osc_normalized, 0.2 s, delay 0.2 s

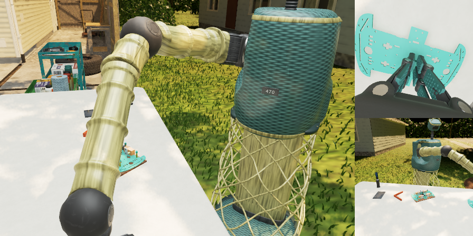R 964 -149 32, 0 1 -100, 74 67 0, 7. Base. Camera 1208 146 599, -81 -43 -40, -48 88 3

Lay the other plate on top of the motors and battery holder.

[0.000, 0.000, 0.225, 0.000, 0.000, 0.000, 1.00, 0.000, 0.000, 0.000]
